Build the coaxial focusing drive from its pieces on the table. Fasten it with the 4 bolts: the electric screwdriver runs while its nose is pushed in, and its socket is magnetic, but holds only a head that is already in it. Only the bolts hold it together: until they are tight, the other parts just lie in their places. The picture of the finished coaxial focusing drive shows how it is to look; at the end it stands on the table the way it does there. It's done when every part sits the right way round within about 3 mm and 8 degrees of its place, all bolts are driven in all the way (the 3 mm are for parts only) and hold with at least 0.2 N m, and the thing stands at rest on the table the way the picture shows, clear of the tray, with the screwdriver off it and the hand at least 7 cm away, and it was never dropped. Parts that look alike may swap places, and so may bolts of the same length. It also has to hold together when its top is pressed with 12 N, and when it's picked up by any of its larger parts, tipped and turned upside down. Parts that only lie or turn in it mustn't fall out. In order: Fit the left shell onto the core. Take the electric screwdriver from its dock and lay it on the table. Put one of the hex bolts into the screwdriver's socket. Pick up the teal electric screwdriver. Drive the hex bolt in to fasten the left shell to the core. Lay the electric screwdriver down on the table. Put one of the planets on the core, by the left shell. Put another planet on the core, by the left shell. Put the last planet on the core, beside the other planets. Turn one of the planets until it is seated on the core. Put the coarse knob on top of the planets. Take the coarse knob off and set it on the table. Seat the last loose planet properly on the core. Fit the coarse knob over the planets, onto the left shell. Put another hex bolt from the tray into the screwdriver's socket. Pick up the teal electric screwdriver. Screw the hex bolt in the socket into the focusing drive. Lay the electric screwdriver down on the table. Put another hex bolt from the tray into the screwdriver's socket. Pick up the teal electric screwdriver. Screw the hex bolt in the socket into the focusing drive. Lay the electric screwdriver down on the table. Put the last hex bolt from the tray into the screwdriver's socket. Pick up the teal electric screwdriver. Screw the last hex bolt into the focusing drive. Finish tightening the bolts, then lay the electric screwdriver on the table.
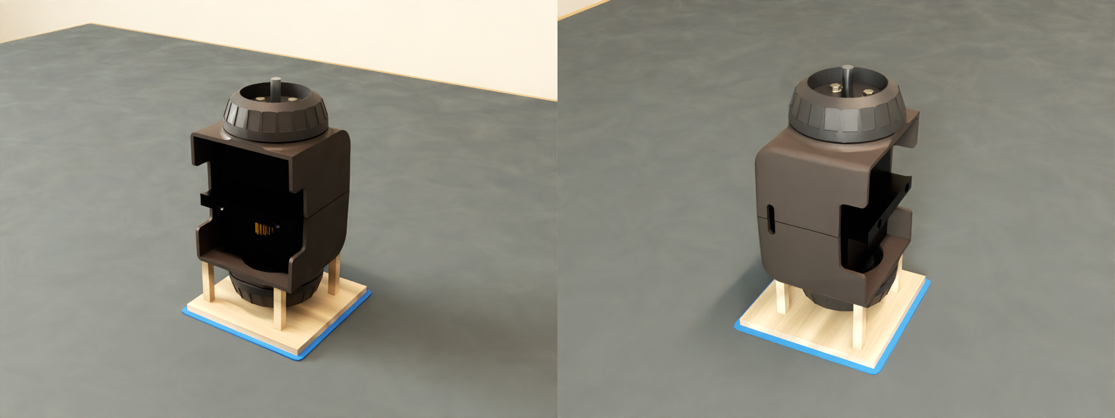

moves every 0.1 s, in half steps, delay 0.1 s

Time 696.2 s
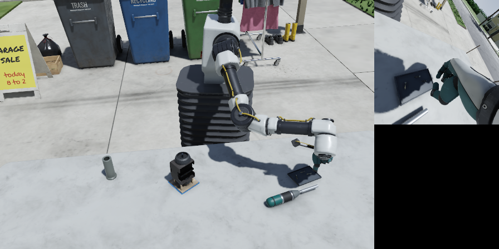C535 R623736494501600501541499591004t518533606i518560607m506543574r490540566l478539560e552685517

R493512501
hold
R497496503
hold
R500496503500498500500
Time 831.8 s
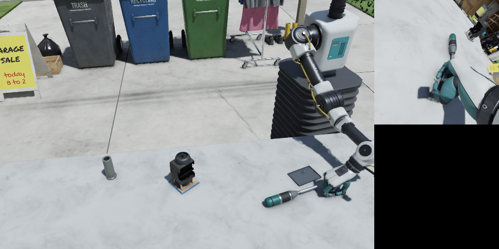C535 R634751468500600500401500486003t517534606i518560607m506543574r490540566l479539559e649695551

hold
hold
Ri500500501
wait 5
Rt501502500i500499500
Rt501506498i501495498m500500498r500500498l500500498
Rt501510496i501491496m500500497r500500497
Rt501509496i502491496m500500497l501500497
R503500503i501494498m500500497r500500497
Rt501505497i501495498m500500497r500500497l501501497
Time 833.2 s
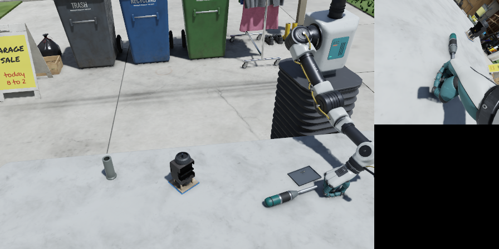C535 R634751468500600500401500486000t518541604i519555605m507543571r490540563l479539557e649695551

Rt501505497i501494498m500500497
Rt500506496i501493496m500500497r500500497l500500498
Rt501508495i502491495m500500497l500500498
Rt501509495m500500497r500501497l500500498
Rt501511495i502489495m500500497l500501498
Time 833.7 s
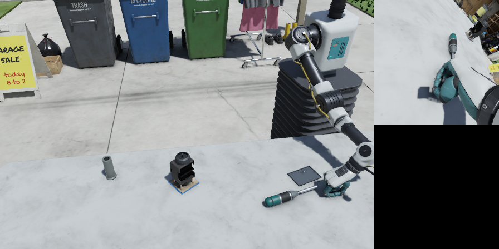C535 R634751468500600500401500486000t518541603i519555605m507543566r490540559l479540554e649695551

Rm500501498
Rr499501498
Rt501511493i502488493m500501499l500501499
Rr499501499
Rr500501499
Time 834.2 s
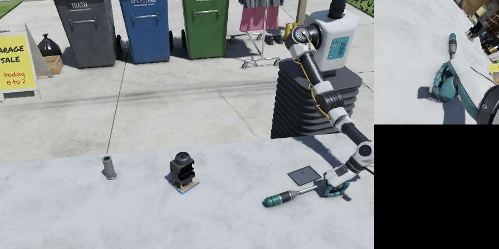C535 R634751468500600500401500486000t518542605i520554606m507544563r490542556l479541551e649695551

hold
hold
Rr500501500
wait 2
R503494503
R501480504
R498468504501496499500
R494466503503490497500
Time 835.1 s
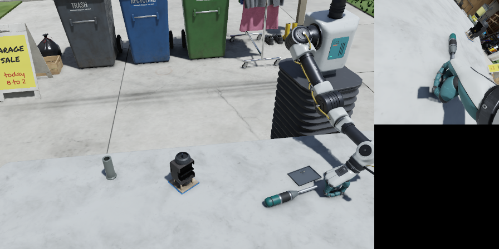C535 R635750468500600500401500486000t518541605i519554606m507545563r490543556l478541551e649695551

R490474504507480496500
R484484504510472496500
R480488505512466495500
R480492505513462493500t501511493
R480490505513460493500
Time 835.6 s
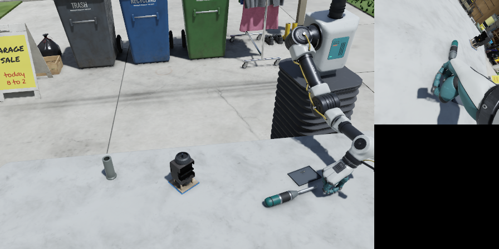C535 R632745468503600506405504470000t518541605i519554606m507545563r490543556l478541551e646699554

R481492506513460493500
R481492506512460495500
R480492505512460495500
R480492505513460493500i502488492
R481490503513462493500
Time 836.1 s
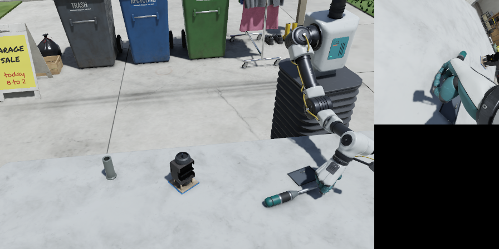C535 R627744470504598518420514441000t518541605i519554606m507545563r490543556l478541551e640703556

R481492506513460493500
R481492506512460492500
R481492506512460492500
R480490505513462493500
R481490503513460493500
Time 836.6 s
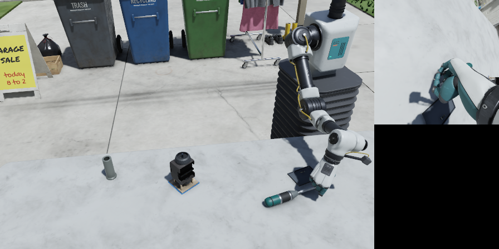C535 R622743471502596529445525421000t518541605i520554607m507545563r490543556l478541551e633704556

R480490505513460493500
R481492506513460493500
R481492506513460493500
R483492505513462493500
R481490506513462493500
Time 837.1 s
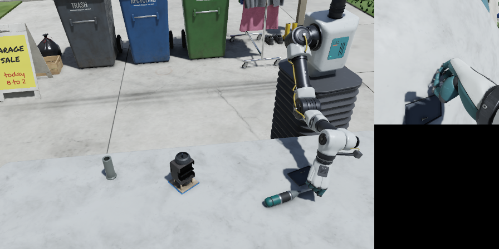C535 R617742472495592539475537411000t518541605i520554607m507545563r490543556l478541551e627702553

R483490505513460493500
R481490506512460492500
R484492506512462492500
R484492506510466493500
R488492505510472496500
